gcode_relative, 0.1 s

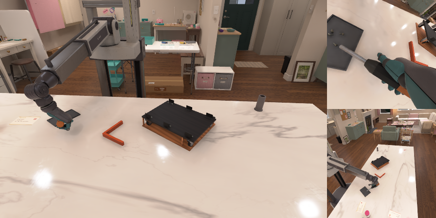R 758 -26 21, 27 -26 -93, -50 78 -37, 0, tips 66 96 79, 21 41 87, 5 33 79, -11 32 74, -28 39 72. Base. Camera 1411 545 573, -85 -8 -52, -9 100 -1

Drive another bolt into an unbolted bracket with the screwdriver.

G91 G1 X-4.2 Y3.7 Z-1.8 A-0.1 B-0.1 C2.3 S0.0
